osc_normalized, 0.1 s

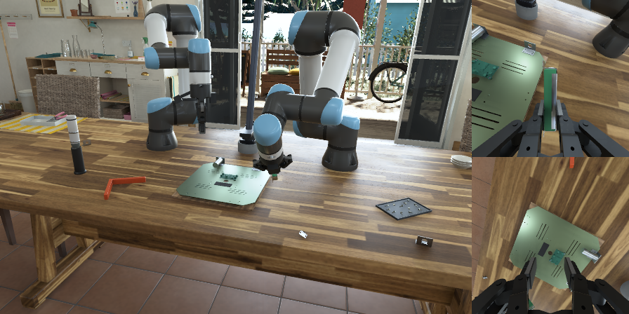R 394 -83 984, 13 5 -99, -91 -40 -14, 44. L 431 190 867, -70 -1 -72, -20 96 18, 16. Camera 1522 347 1338, -90 -24 -37, -26 96 1

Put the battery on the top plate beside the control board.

[-0.003, 0.114, 0.008, 0.037, 0.012, -0.095, -0.03, -0.004, -0.034, 0.008, 0.062, 0.059, 0.074, 0.83]
